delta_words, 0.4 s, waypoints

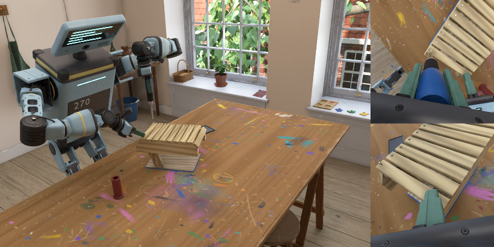R -248 681 1443, 69 60 40, 50 0 -86, 0. L -206 504 1599, 10 99 1, 12 0 -99, 36. Base. Camera 868, -2 40 92, 100 6 0

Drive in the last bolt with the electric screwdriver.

R down 2 tipaway 0 open 1 L right 6 down 7 near 1 tipaway 0 close 10 B500500500
